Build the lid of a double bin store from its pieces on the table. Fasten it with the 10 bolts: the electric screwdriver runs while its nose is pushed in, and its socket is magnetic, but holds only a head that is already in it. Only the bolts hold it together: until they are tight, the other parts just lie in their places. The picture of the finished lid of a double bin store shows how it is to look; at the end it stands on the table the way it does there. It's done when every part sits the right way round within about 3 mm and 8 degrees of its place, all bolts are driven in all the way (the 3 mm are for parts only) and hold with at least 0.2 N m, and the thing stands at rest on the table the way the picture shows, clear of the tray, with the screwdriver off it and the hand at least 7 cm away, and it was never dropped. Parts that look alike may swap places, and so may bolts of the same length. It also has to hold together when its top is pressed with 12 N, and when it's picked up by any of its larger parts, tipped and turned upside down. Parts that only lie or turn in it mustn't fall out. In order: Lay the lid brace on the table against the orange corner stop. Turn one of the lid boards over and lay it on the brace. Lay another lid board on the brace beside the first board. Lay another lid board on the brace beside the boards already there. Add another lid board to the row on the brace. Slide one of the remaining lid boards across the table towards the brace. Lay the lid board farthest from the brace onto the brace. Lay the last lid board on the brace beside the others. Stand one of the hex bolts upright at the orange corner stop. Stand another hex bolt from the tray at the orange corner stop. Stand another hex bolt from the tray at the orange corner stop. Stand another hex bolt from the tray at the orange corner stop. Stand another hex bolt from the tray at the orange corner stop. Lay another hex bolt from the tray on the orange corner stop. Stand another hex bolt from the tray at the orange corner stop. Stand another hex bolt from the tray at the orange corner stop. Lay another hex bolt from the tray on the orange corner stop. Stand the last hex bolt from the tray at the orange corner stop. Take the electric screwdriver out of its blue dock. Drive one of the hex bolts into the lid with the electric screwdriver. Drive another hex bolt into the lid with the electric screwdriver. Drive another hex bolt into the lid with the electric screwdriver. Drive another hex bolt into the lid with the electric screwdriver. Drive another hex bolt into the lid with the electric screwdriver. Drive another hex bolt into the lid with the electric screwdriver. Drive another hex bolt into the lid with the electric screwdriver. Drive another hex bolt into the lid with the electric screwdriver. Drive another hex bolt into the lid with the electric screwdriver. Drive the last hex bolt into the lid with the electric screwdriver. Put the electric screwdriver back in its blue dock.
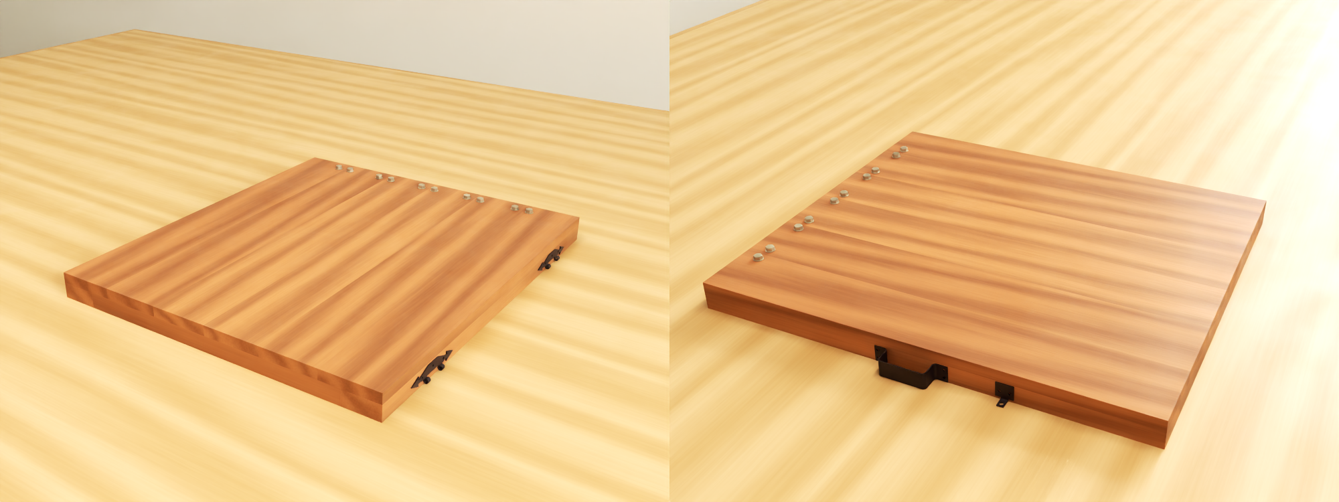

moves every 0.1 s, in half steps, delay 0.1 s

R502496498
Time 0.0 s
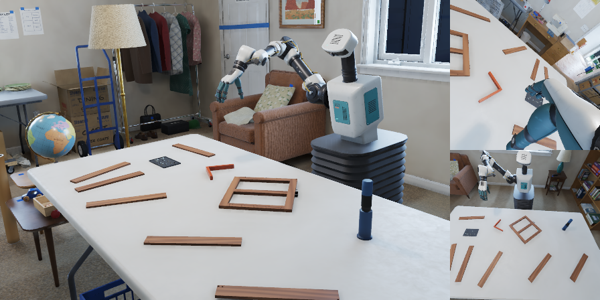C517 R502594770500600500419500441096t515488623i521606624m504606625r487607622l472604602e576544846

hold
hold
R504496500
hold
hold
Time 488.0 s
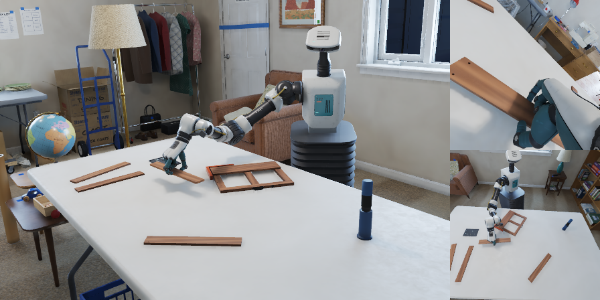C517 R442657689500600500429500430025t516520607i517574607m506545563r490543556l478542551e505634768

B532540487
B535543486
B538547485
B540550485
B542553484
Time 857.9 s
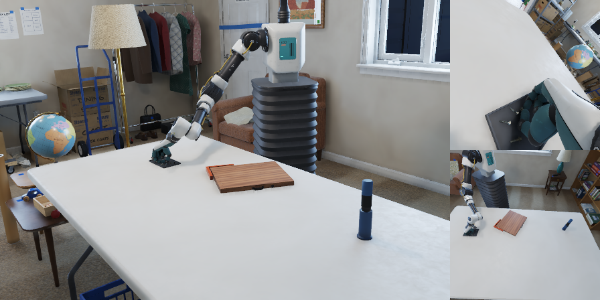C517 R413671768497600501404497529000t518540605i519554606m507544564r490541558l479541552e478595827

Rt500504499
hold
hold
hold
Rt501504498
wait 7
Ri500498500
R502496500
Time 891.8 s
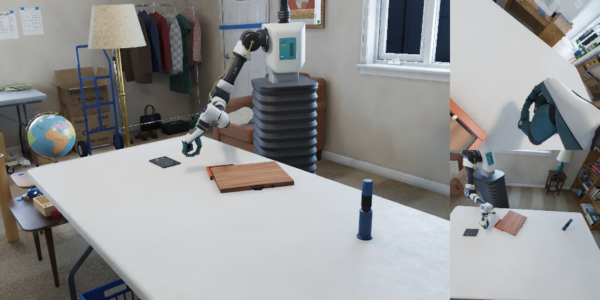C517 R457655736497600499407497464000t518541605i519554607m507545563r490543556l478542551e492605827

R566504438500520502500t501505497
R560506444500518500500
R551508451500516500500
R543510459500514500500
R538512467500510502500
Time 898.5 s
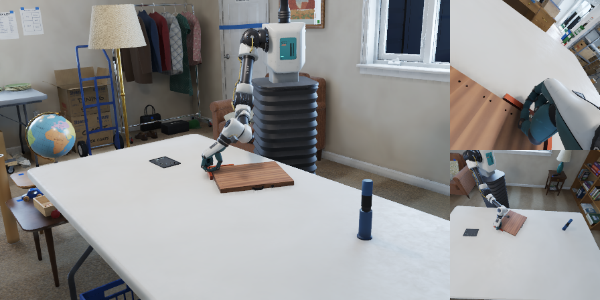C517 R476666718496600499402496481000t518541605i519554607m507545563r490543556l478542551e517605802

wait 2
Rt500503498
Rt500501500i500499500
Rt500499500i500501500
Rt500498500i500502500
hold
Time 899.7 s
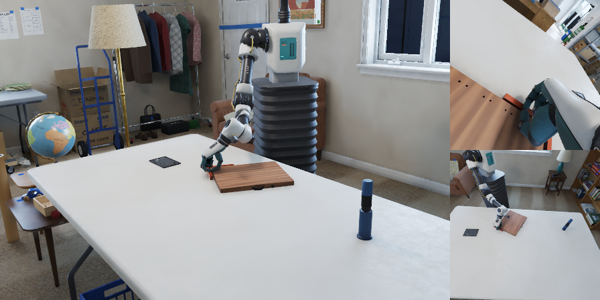C517 R476666718496600499402496481000t518538606i519556607m507543571r490542561l478540555e517605803

R508496501m500500502
Ri500500501m500500502
R502496502r500500501
R494496502
R490498501
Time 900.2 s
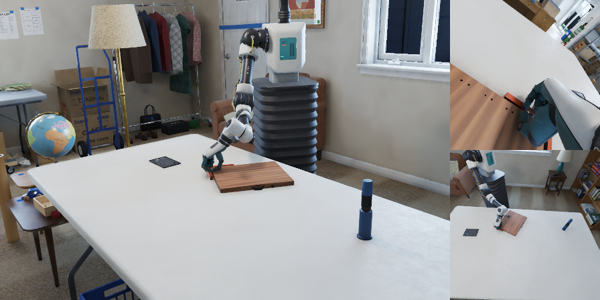C517 R476666718496600499402496481000t517537607i519556608m507543574r490541565l479539559e517605803

R492498501
hold
hold
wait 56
Rt500498500i499502500
R502492502
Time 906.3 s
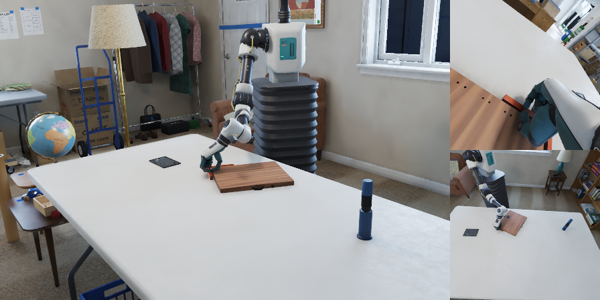C517 R475667718496600499402496481000t517537607i519557608m507543574r490541566l479539559e516605802

R500490502
R500486502
R500482504
R502478502
R502476504
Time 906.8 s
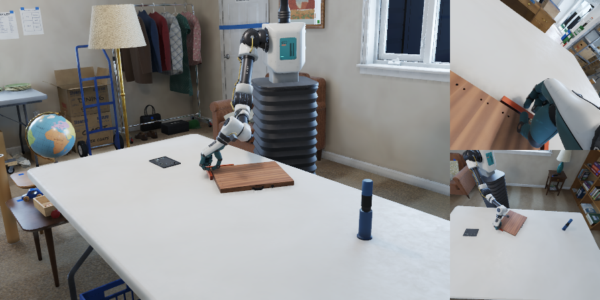C517 R475664718496600499402496481001t517535607i518558608m507543574r490541566l479539559e516605803

R494472506
R485472513
R470472526
R456476539500500502500t500498500i500503500
R441478552
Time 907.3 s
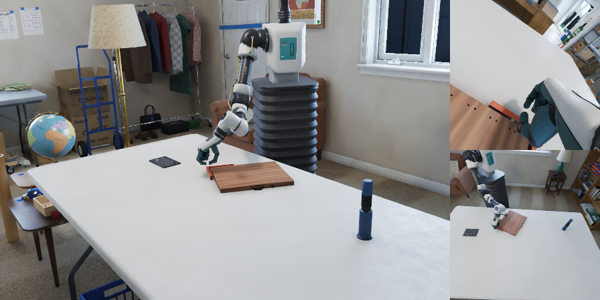C517 R469658723496600499402496481001t517535607i518559608m507543574r490541566l479539559e510606808

R434482560500500502500
R430484563500500504500
R426486563
R424490565498500504500
R424494565
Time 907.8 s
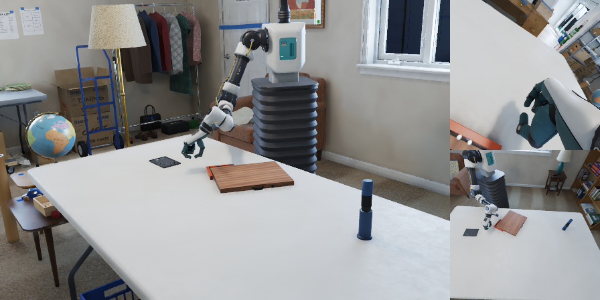C517 R451655738493600498402493481004t517534607i518561608m507543574r490541566l479539559e492604824

R426498565500500502500
R426498561500500504500
R432502557
R437504552
R443504548500502502500
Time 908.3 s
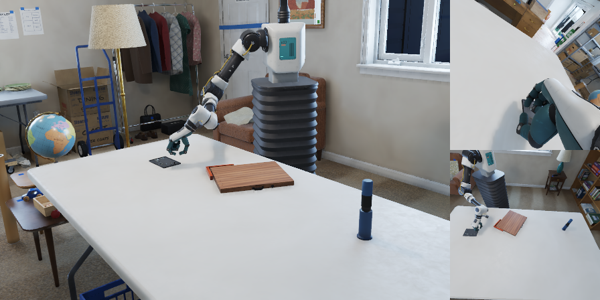C517 R432656753491600498402491481004t517534607i518561608m507543574r490541566l479539559e475594838

R451504543
R458508539500500502500
R464510534
R472514526498500502500
R477514520
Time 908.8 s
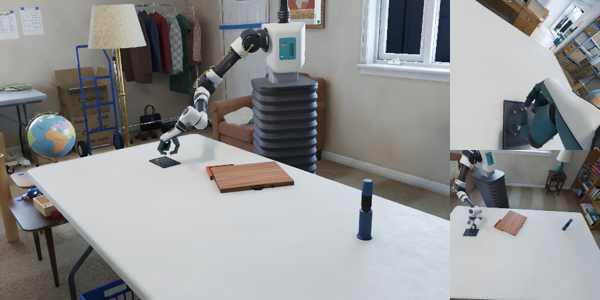C517 R422659762490599497402490481004t517534607i518561608m507543574r490541566l479539559e468588844

R487512513500500502500
R494508506
R500504502
hold
R502498498
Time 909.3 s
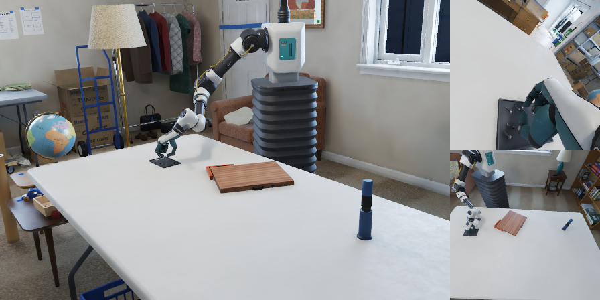C517 R419661764489599497402489481004t517534607i518561608m507543574r490541566l479539559e469588844

hold
hold
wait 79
R502498500
R504506494
R505518486
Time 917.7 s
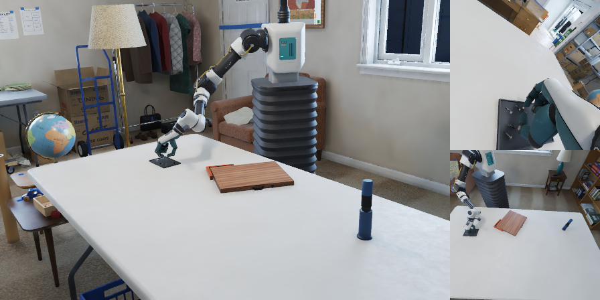C517 R419662763489599497402489481004t517534607i518561608m507543574r490541566l479539559e470589843

R505526484
R503528484
R501526488
R504522494
R504514498
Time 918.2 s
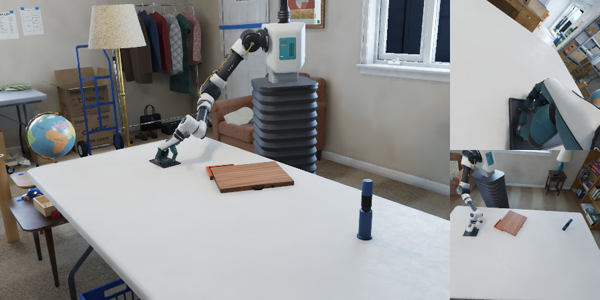C517 R420669760489599498402489481004t517534607i518561608m507543574r490541566l479539559e476596838

R504510500
R502504500
hold
Rt500499500
hold
hold
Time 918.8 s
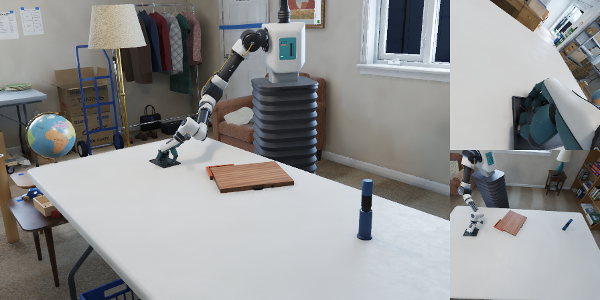C517 R420671760489599497402489481003t517534606i518561608m507543574r490541566l479539559e478597837

hold
Rt500499501
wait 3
Rt500498502
Rt500500501i500498499
Rt500501500i500497498
Rt500504499i500495498m500500497r500500497l500501498
R502498500t500505498i501495498l500500497
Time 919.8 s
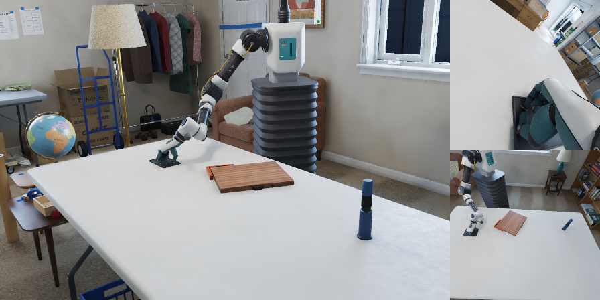C517 R420671760489599497402489481002t518534606i518559607m507543574r490541566l479539559e478597837

R502496500t500505498i501496498m500500497r500500497l501500497
Ri500497499m500500497r500500497l501500498
R502496500t500503499i500497499m500500497l501501498
Rm500500497r500500497l500500498
R502498500t501504499i501496499m500500497l500500498
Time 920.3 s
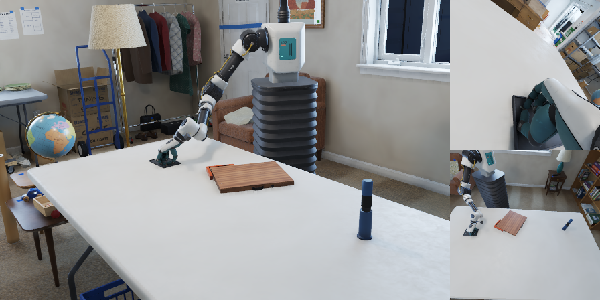C517 R420671760489599498402489481000t518538605i519556606m507543568r490541561l480540555e478597837

Ri501495498m500500497r500501497l500500498
R502500500m500500497l500501498
Rt500503499i500496498m500500497r500501497
Rt499502500i500497499m500501498l500501499
Rt499501500i500498499r500501499l500501499
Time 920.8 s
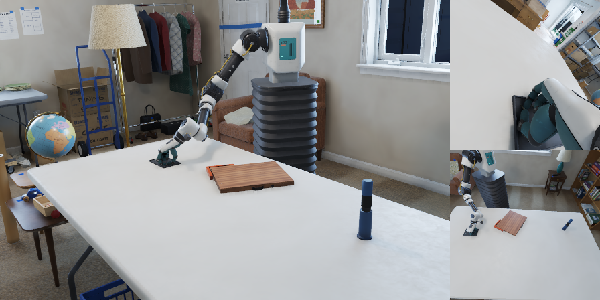C517 R420671760489599497402489481000t518539605i519555607m507544564r490542557l479540552e478597837

Rt500501500m500501501r500501501l500501501
Rt501503499i501495498l500500501
Rt501504498i501495497r499501500l500501500
Rm500500499r499501499
R502498500i501495497
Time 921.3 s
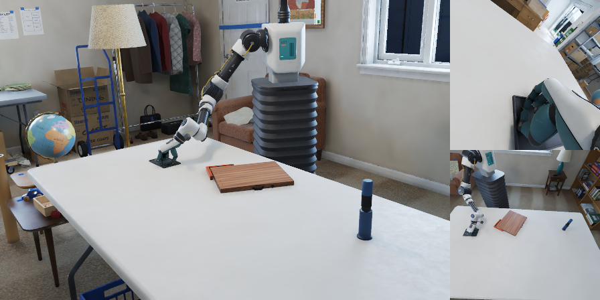C517 R420671760489599497402489481000t518539605i519555607m507545564r490543558l478542552e478597837

Rr500500499l500500499
Rr500500499
hold
Rt500504499
hold
Ri501494497
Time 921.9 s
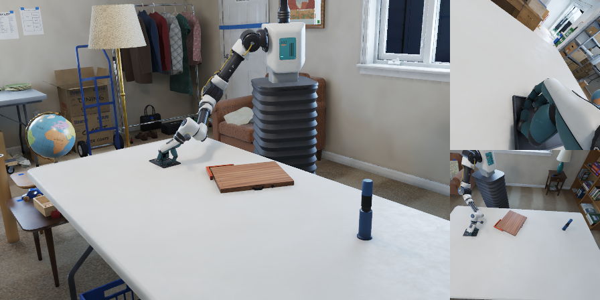C517 R420671760489599497402489481000t518539605i519555607m507545563r490543556l478542551e478597837

hold
hold
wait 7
R502496500
R500494500
R500490500
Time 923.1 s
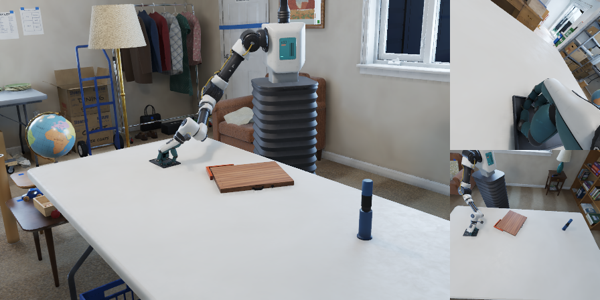C517 R420671760489599498402489481000t518539605i519555608m507545563r490543556l478542551e478597837

R500486500i501494496
R502480500
R502476500
R504470498
R508466495
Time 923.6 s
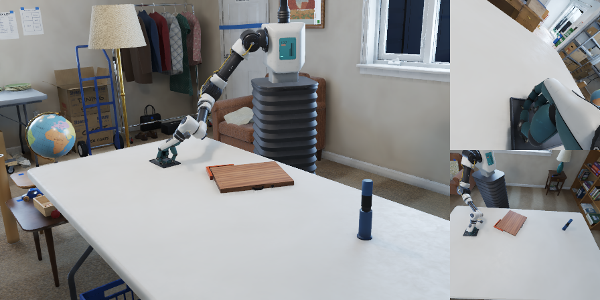C517 R420668760489599497402489481000t518539605i519555608m507545563r490543556l478542551e475594839

R519460489
R533458478
R550460465502502498500
R563464450
R572470441502500498500
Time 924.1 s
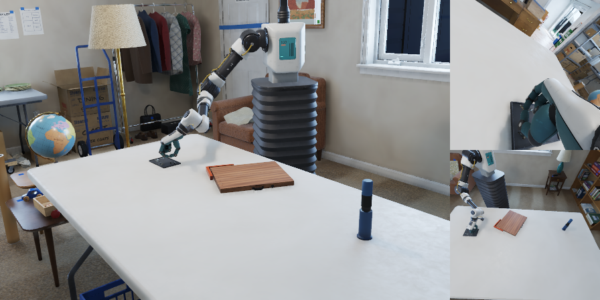C517 R427659755490599498402490482000t518539605i519555607m507545563r490543556l478542551e475595837

R578476437502500496500
R580482437
R580488437
R578494439500500498500
R580498439500500496500
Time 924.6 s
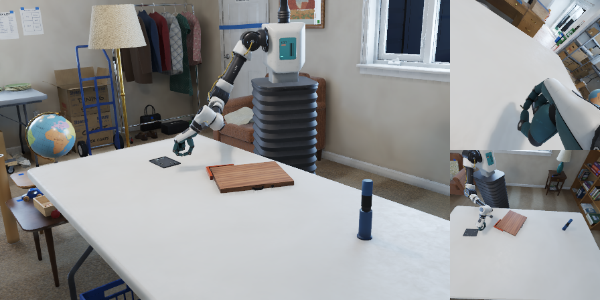C517 R447654739492600499402492482000t518539606i519555607m507545563r490543556l478542551e491604823

R578500441502500496500
R575502445
R569504447500498498500
R561506454
R555508458500500498500
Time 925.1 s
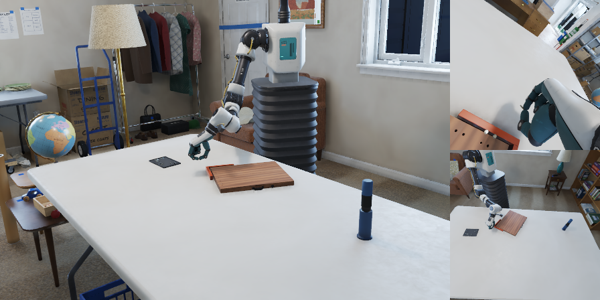C517 R465656725495600499402495481000t518539606i519555607m507545563r490543556l478542551e508606809

R548508467
R538510473500500498500
R529512480
R521514485
R515512491
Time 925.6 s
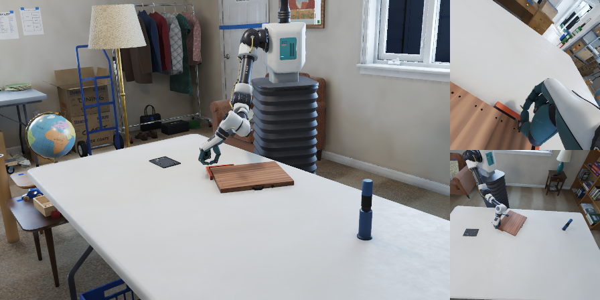C517 R475659717496600500402496481000t518539606i519554607m507545563r490543556l478542551e516604801

R510508497
hold
R502498502
hold
hold
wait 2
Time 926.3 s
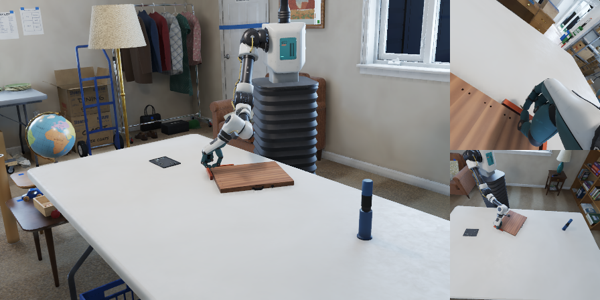C517 R476661716496600500402496481000t518539606i519554607m507545563r490543556l478542551e517604801

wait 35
R502498502
R502506502t500504499i501495497
R502516502t500503499i501496497
R502518502
R502516500
R502512502
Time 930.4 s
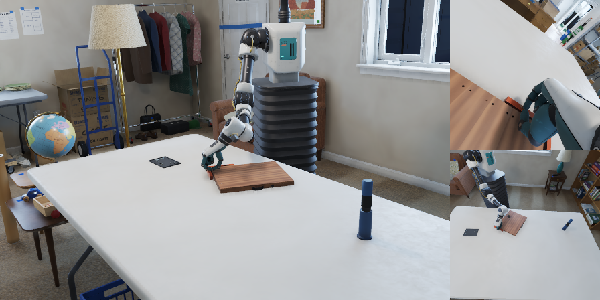C517 R477665716496600500402496481000t518539606i519554607m507545563r490543556l478542551e518604800

R502508502
hold
hold
hold
hold
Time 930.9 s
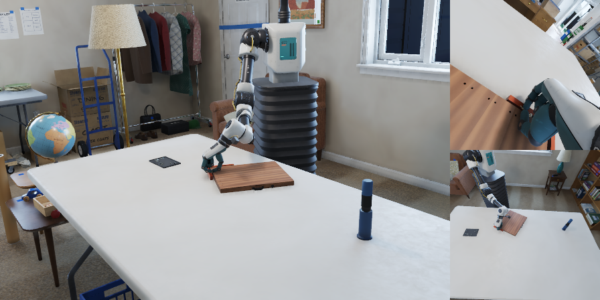C517 R477667716496600500402496481000t518539606i519554607m507545563r490543556l478542551e518604800

Ri501496498
hold
hold
hold
Rt500501499i500499499
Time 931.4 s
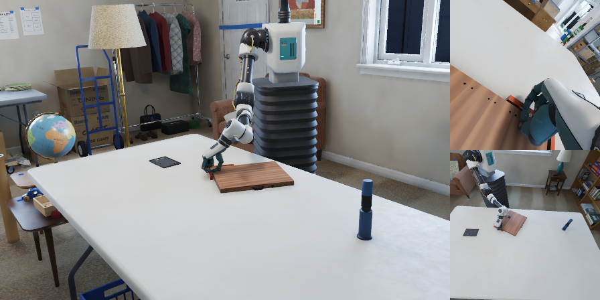C517 R477667716496600500402496481000t518539606i520554607m507545563r490543556l478542551e518604800

Rt500499500i500501500
hold
hold
R502496502i500501500m500500501
R506496502m500499505r500498504l500500503
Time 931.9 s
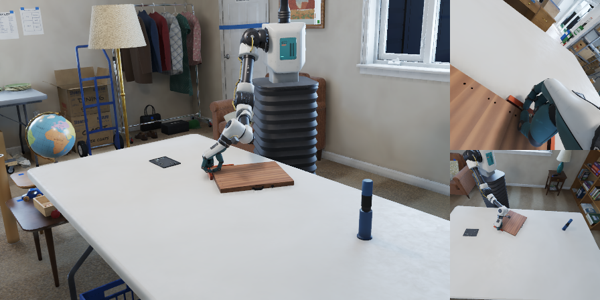C517 R477667716496600500402496481000t518538606i520555607m507545563r490543556l478542551e518604800

Ri499502501m500498507r500499503l501498505
Rm499499507r500498507l500499503
R496496502m499500506r500499506l501498505
R492498501t500499501m500500502
R492498501m500500502r500500503l501499504
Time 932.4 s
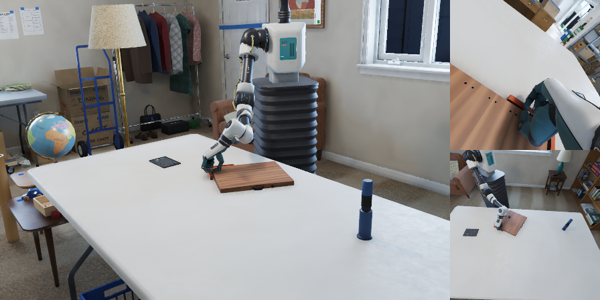C517 R476667716496600500402496481000t518538606i519557608m506543572r490540564l479539558e518604799

Rm500501502l500500502
Rl500500501
hold
hold
hold
hold
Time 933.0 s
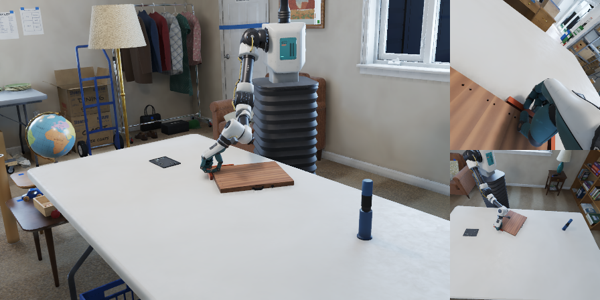C517 R476667716496600500402496481000t518537607i519557608m506544574r490540566l479539559e518604799

hold
hold
hold
hold
hold
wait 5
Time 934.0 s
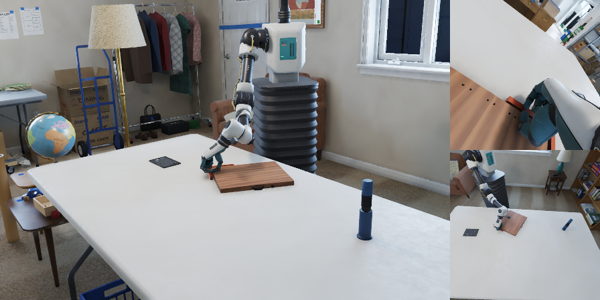C517 R476667716496600500402496481000t518537607i519557608m506544574r490540566l479539559e518604799

Rt500501499
hold
hold
hold
Rt500500501
hold
hold
hold
Rt500499500
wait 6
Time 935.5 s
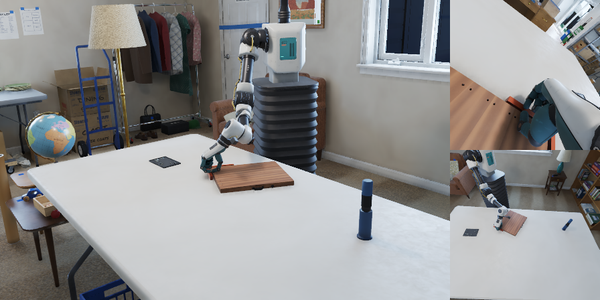C517 R476667716496600500402496481000t518537607i519557608m506544574r490540566l479539559e518604799

hold
hold
hold
hold
hold
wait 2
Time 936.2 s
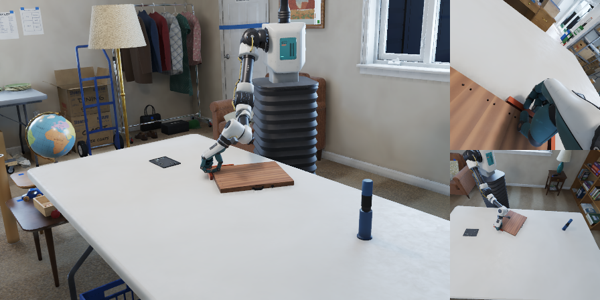C517 R476667716496600500402496481000t518537607i519557608m506544574r490540566l479539559e518604799

hold
hold
hold
hold
hold
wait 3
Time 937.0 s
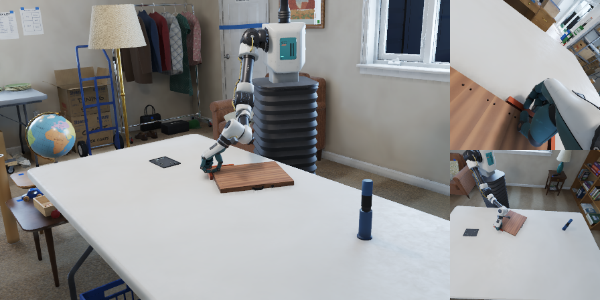C517 R476667716496600500402496481000t518537607i519557608m506544574r490540566l479539559e518604799

hold
hold
hold
hold
hold
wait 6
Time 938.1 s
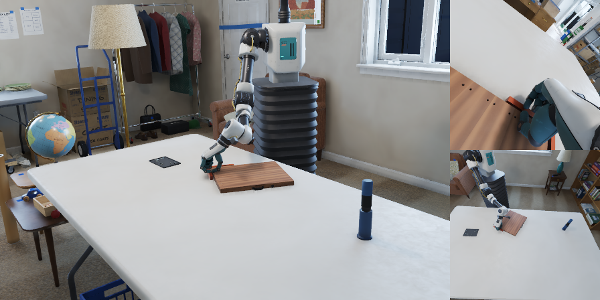C517 R476667716496600500402496481000t518537607i519557608m506544574r490540566l479539559e518604799

hold
hold
hold
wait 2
Rt500498500i500502500
R500492502
